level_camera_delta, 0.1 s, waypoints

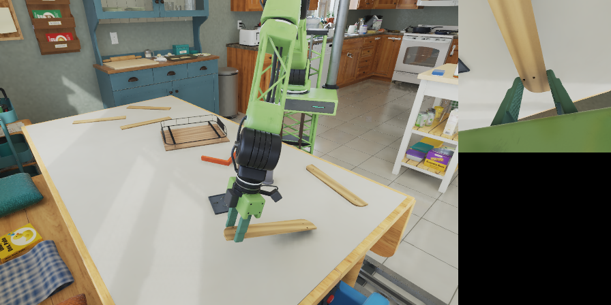R 10 521 540, -23 97 -9, 39 0 -92, 44. Base. Camera 600, 0 47 89, 100 1 0

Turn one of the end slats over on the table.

R500450500491500524491 B500500500
